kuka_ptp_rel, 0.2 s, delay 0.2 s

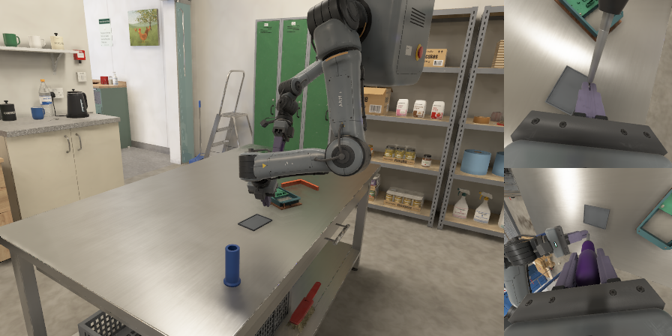R joints 79 22 -114 107 -36 -1 -31, 324 59 247, -19 51 -84, 28 -79 -55, 34. L joints -23 6 12 102 -73 -43 171, 282 166 96, 19 -53 -83, -94 -34 0, 2. Torso joints 599. Base. Camera -387 1042 561, 62 -73 -29, -76 -65 3

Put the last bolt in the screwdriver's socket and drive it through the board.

R: PTP_REL {A1 0.10, A2 -0.16, A3 -0.04, A4 -0.20, A5 -0.01, A6 0.22, A7 -0.34}
R: GRIP(24.2)
L: PTP_REL {A1 -0.04, A2 -0.08, A3 -0.08, A4 0.03, A5 0.12, A6 -0.06, A7 -0.08}
L: GRIP(0.2)
